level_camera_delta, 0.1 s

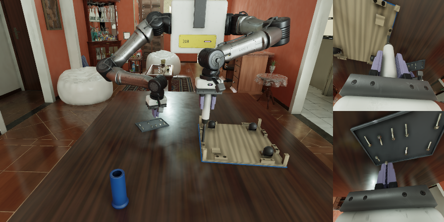R -55 423 967, -9 97 21, -92 0 -40, 2. L 157 280 729, -1 100 -3, -100 -1 1, 30. Base. Camera 466, 0 39 92, 100 -1 0

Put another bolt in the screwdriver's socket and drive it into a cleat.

R500500501500500500499 L501504500500500500471 B500500500
